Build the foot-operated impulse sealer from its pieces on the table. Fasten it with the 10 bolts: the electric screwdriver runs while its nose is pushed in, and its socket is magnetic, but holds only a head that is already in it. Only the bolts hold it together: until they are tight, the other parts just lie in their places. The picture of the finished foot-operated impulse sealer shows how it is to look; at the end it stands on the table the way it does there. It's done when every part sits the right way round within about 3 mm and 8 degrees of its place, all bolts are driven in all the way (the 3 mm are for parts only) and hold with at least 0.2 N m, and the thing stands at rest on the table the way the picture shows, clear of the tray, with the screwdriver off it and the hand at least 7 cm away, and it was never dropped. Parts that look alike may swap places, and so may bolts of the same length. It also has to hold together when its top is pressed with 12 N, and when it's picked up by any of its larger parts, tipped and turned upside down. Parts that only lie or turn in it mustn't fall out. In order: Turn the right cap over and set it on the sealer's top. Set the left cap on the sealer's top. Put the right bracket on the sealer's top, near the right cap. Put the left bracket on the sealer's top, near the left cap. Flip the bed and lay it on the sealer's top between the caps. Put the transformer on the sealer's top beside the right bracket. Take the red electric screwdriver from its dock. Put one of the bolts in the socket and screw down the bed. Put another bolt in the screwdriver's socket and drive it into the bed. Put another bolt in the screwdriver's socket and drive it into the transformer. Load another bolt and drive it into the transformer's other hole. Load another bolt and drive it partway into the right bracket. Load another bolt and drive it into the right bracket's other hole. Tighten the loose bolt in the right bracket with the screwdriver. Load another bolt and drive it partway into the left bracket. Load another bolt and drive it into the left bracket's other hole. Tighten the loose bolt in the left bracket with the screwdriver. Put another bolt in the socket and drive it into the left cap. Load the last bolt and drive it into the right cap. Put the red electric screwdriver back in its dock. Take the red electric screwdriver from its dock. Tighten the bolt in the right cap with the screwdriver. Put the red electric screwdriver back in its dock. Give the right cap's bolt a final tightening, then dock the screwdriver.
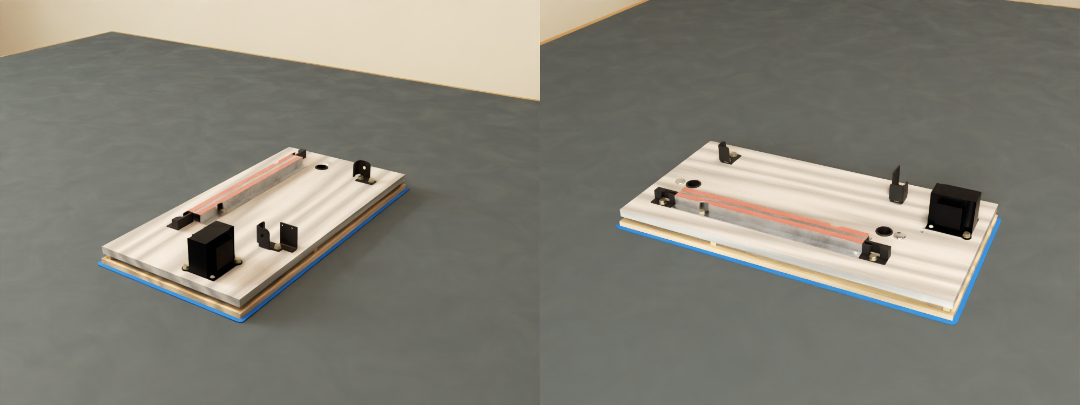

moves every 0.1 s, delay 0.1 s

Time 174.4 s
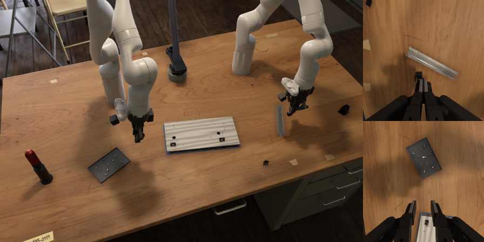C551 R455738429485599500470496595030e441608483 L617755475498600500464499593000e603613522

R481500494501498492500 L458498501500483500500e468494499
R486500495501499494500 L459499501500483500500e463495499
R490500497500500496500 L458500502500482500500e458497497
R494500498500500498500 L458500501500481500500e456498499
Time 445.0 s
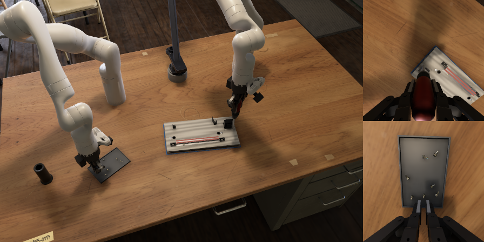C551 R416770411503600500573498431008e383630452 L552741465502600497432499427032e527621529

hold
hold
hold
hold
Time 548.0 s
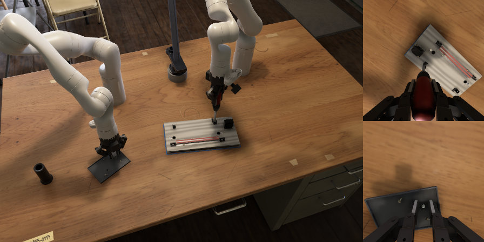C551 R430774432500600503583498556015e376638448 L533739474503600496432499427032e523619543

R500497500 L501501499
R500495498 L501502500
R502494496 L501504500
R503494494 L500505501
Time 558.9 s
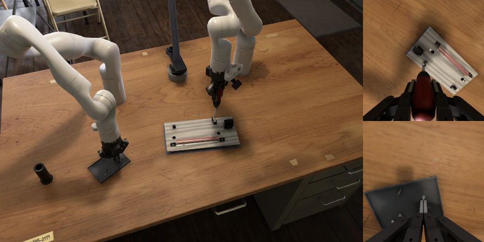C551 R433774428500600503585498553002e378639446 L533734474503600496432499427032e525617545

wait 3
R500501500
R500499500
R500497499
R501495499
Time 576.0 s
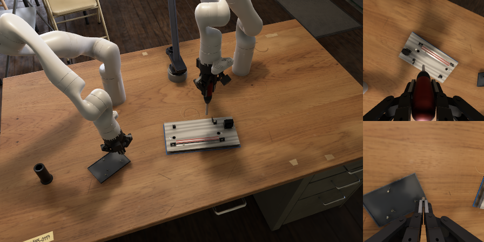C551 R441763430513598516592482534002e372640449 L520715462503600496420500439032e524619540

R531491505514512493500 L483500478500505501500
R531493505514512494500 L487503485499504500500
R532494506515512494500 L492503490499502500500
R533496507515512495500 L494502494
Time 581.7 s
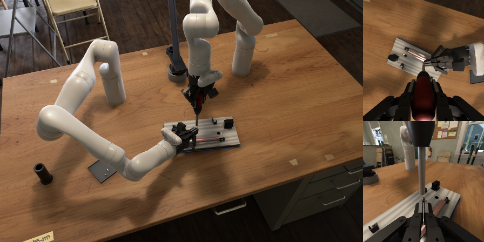C551 R514755447567524570573497431002e394699413 L512717451501600496415499447032e519626529

L501503499
L500501499
L501501499
L501500500
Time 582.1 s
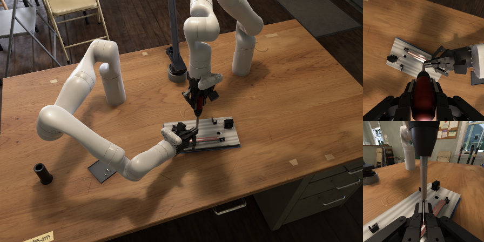C551 R514755447567524570573497431002e394699413 L512719450501600496415499447032e519627529

L502500501
L500500501
R500499500 L498500501
L498500500
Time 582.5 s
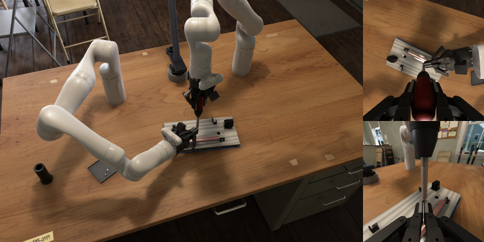C551 R514755448567524570573497431002e394699413 L512720450501600496415498447032e519626529

L499500499
L501500498
L502501499
hold
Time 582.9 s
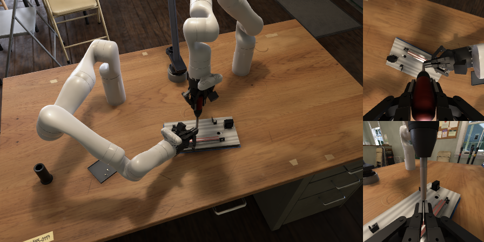C551 R514755447567525570573497431002e394698413 L512720450501600496415499447032e519627528

L501501501500498499500
L499501501500494499500
L499501501500489499500
L499501501500485500500
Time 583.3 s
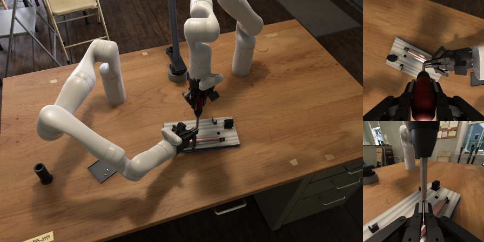C551 R514755448567525570573497431002e394698413 L512720450501600496417499444032e519627529

L499500500500482500500e491507501
L499501500500481500500
L499501500500481500500
L500501500500481500500
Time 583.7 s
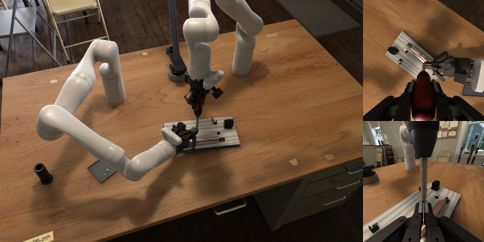C551 R514755448567525570573497431002e394698413 L512720449502600496434499425032e516629529

L500500500500481500500
L500500500500481500500
L499501500500481500500
L499501500500481500500
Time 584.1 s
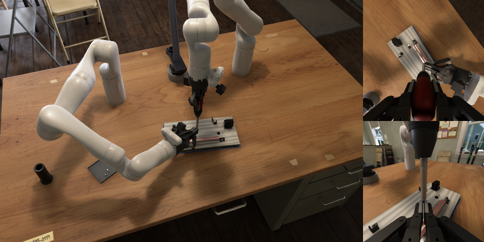C551 R514755447567525570573497431002e394698413 L512720449503600497458499409032e514631529

L500501500500481500500e492508500
L500501500500481500500
L500501500500481500500
L501500501500481500500
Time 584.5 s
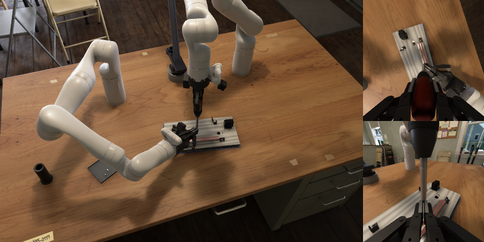C551 R514755447567525570573497431002e394698413 L512720448504600498486499401032e511634528

L501500501500481500500
L500500500500481500500
L500501500500481500500
L500501500500482500500
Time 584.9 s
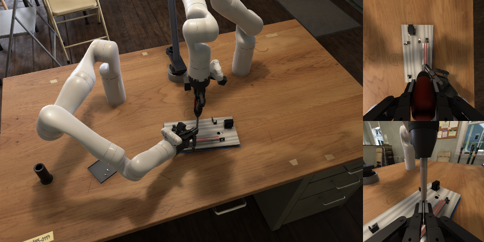C551 R514755448567525570573497431002e394698413 L513720447504600499514498401032e509636528

L500501500500485500500
L500501500500495500500e496505498
L500501500500504500500
hold
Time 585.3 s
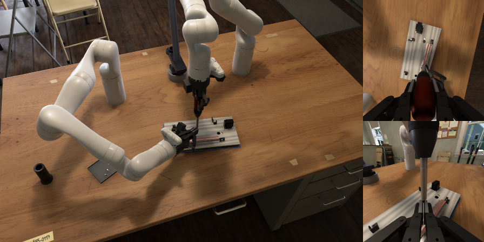C551 R514755447567525570573497431002e394698413 L514720447505600500533498406032e507638528

hold
hold
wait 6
L500499500
L500498500
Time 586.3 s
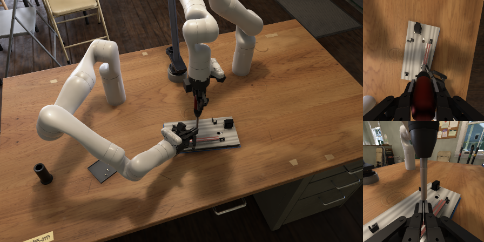C551 R514755448567525570573497431002e394698413 L514720447505600499530498405032e507638528

L500497500
hold
L501499499
hold
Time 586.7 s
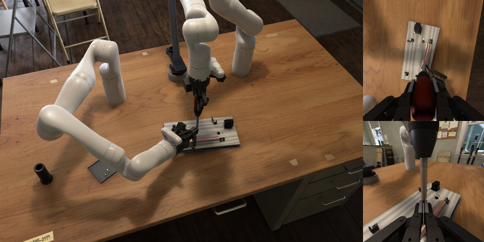C551 R514755448567524570573497431002e394698413 L514719447505600500530498405032e507637528

L501500500
L500500501
L499500502
L498499501
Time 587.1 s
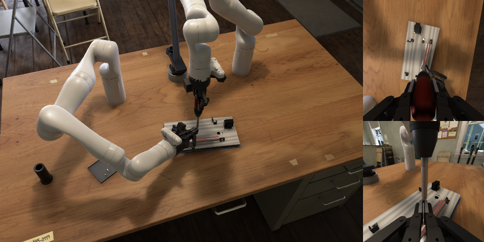C551 R514755447567524570573497431002e394698413 L514719447505600499530498405032e507637528

L498499499
hold
L502500498
L502500499
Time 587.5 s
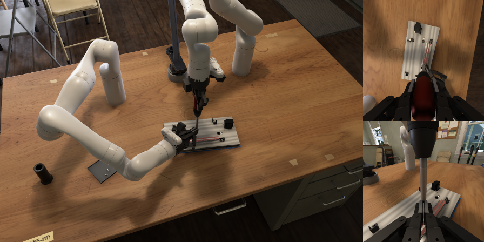C551 R514755447567524570573497431002e394698413 L513719447505600500530498405032e507638528

L502500501
L500500502500503500500
L499500501500507500500
L498500500500511500500
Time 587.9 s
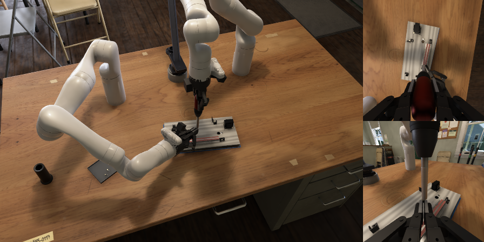C551 R514755448567524570573497431002e394698413 L514720447504600499527498404032e507637528

L499500500500515500500
L501500500500517500500
L501500500500518500500
L501500500500518500500
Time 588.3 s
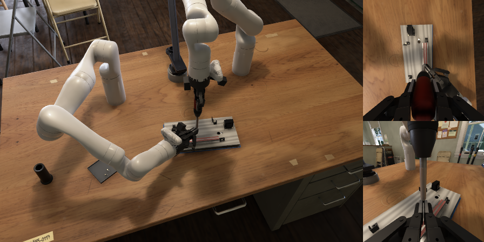C551 R514755447567525570573497431002e394698413 L513720448504600499504498400032e509635528

L500499499500518500500
L500500500500518500500e502497501
L500500500500518500500
L500500500500518500500
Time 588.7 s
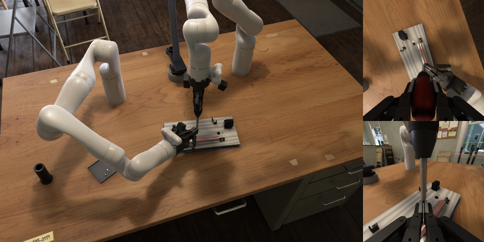C551 R514755447567525570573497431002e394698413 L512720448504600498477499403032e511633528

L499500500500518500500
L500500500500518500500
L500500500500518500500
L500500500500518500500
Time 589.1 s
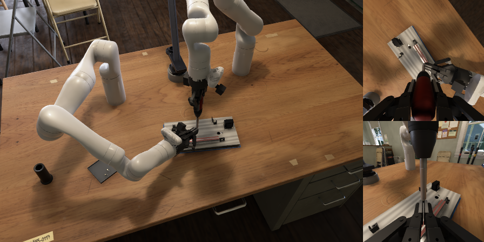C551 R514755448567525570573497431002e394698413 L512720449503600497452499413032e514631529

L500499500500518500500
L500498500500518500500
L500499499500517501500e504497500
L500499499500517500500
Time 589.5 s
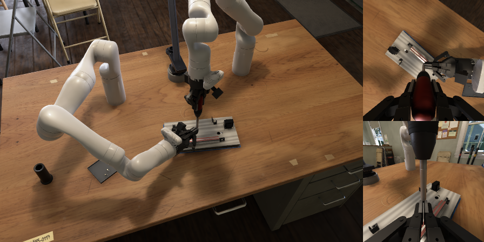C551 R514755448567524570573497431002e394698413 L512720450502600496430499429032e516629529

L500498499500518500500
L500498500500513500500
L500499500500502500500
L500499500500496500500
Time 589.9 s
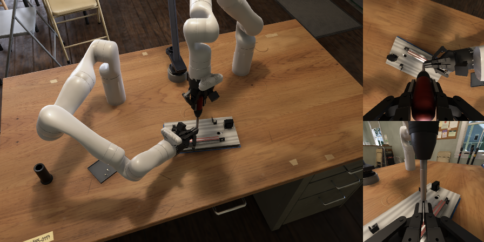C551 R514755447567524570573497431002e394698413 L512720450501600496417499445032e518628528

hold
hold
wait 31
R500501500500500500505
hold
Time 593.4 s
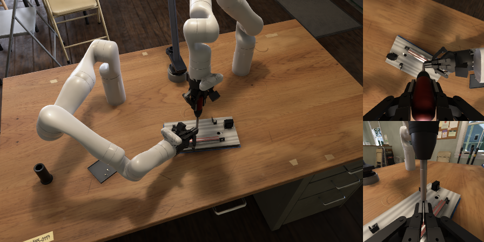C551 R514755447567524570573497431002e394699413 L512720450501600496419499442032e518628528

hold
hold
hold
hold
hold
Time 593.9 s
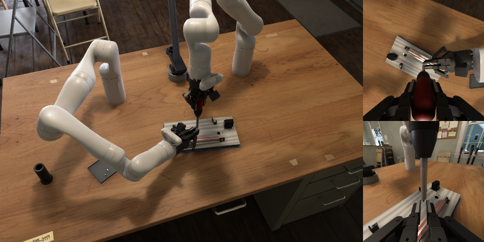C551 R514755447567524570573497431011e394699413 L512720450502600496419499442032e518628528

hold
R498500498 L500499501
R494500494 L501497502500499500500
R490500489 L503494504
R487500484501500502500 L509492509500498500500
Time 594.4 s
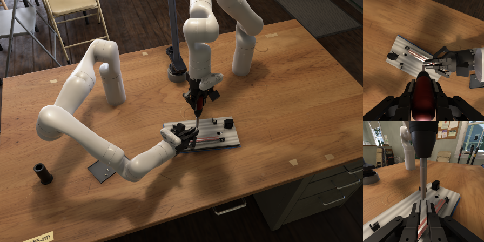C551 R513755446567524570573497431011e393699413 L512720450502600496419499441032e518627529

R485501482502501504500 L515494516500496500500
R484500483503502507500 L521499523500494500500
R486501486504503511500 L524506527500494500500
R488500489505504514500 L526514528500494500500e507488522
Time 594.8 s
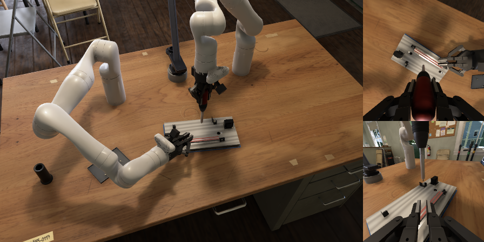C551 R507756440567526569571503430011e391696414 L518718456501600496423499437032e521623535

R490500492506505515500 L525519526500494499500
R490500494507506516500 L520522523500494499500
R489500495507507517500 L515520518500495499500
R489500495506507517500 L511516513501496500500
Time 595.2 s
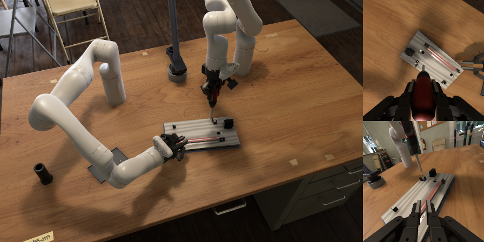C551 R502756436566534567563525426011e392687415 L528726467502600496428498430032e524618543

R489499495506507516500 L508511508500497500500
R488500496506507516500 L506507505
R488500495506508516500 L503503503500499500500
R489500495506508516500
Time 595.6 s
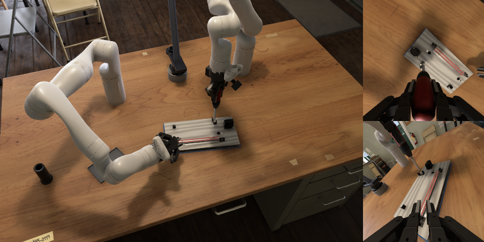C551 R496756434563544564546546424011e393676418 L532732471502600496432499427032e525618544

R489501496506509516500 L500500500
R489501496505509516500
R489500496505509515500
R489499497505509515500
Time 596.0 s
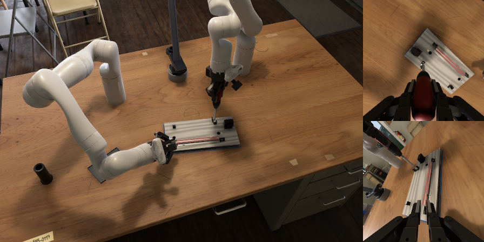C551 R491757432560552560523561424011e396666421 L532732471502600496432499427032e525618544

R488500497505510515500
R488499497505510515500
R487500497505511515500
R488500497505511515500
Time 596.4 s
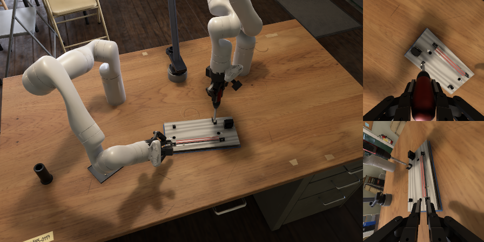C551 R486757430556560557497570428011e399656424 L532732471502600496432499427032e525618544

R488501498505511514500
R489500498504511514500
R488500498504512514500
R488500498504512514500
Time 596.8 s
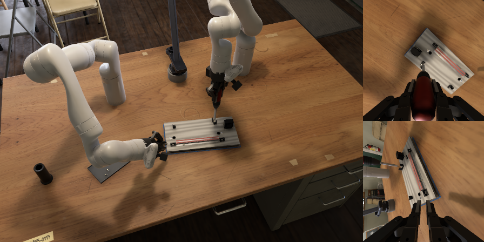C551 R480757429552568552470571437011e402648429 L532732471502600496432499427032e525618544

R487502498504513514500
R489500497503513513500
R488500497503513513500
R488500497503513513500
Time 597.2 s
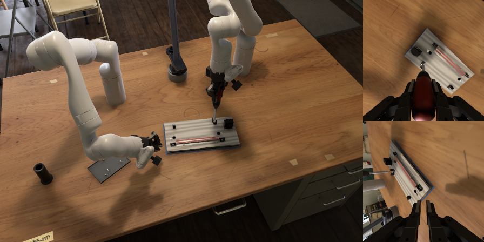C551 R475757429547575547445567449011e406641433 L532732471502600496432499427032e525618544

R487500498503513513500
R488500498503513513500
R488501497502514513500
R488502498502514512500
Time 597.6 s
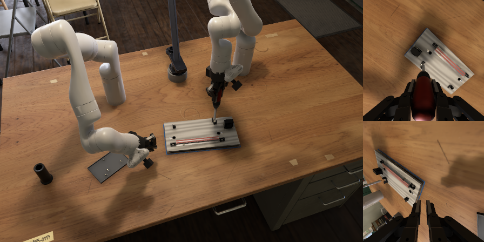C551 R469757428541581542425556466011e410635438 L532732471502600496432499427032e525618544

R487502499502514512500
R487501498502515512500
R488501498502515511500
R488501498502515511500
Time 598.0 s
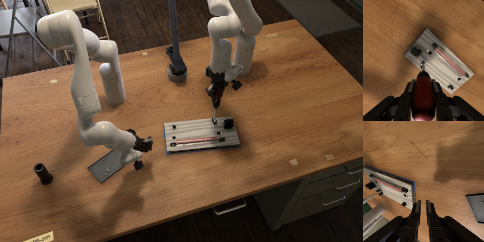C551 R464758427535586537411543486011e415630443 L532732471502600496432499427032e525618544

R488501498501515511500
R489501499501515511500
R488501499500516510500
R488501499500516510500
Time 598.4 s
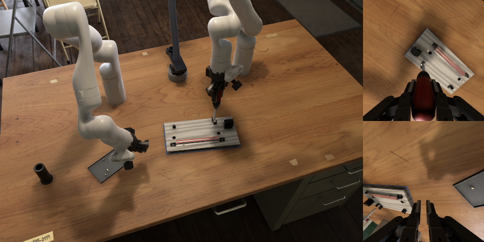C551 R458758427529590532404528508011e419626447 L532732471502600496432499427032e525618544

R488502498500516510500
R489502499500516510500
R488502499500517509500
R488502499500517509500
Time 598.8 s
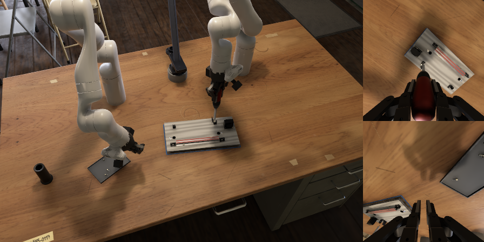C551 R453759426523594526406514532011e423622451 L532732471502600496432499427032e525618544

R487503499499517509500
R489502499499516508500
R488503499499517508500
R489503500499517508500
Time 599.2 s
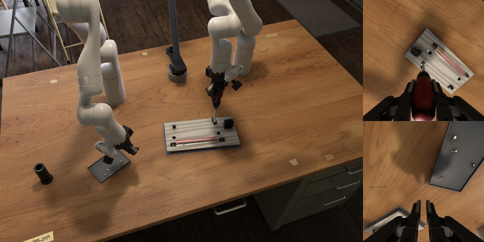C551 R448760426517596520416504555011e427619455 L532732471502600496432499427032e525618544

R489503499498517508500
R489503499498517508500
R489504499498517507500
R489504500498517507500
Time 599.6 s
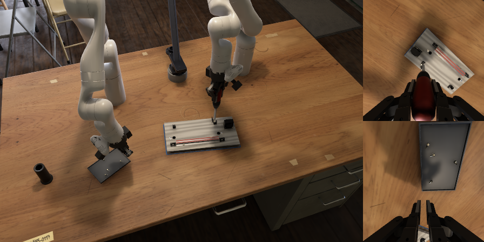C551 R443761426511598515434496575011e431618458 L532732471502600496432499427032e525618544

R489505500497518506500
R490505499497518506500
R490506499497517506500
R491507499496517506500
